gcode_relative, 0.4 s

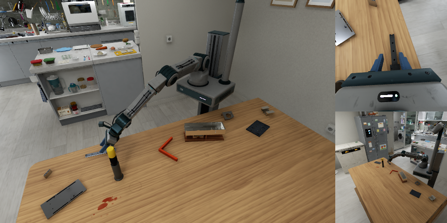R 870 -65 53, 58 -33 -74, -50 -87 0, 44. Base. Camera 1082 702 811, -57 -58 -59, -71 71 -2

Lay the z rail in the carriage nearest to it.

G91 G1 X2.8 Y-2.5 Z-11.8
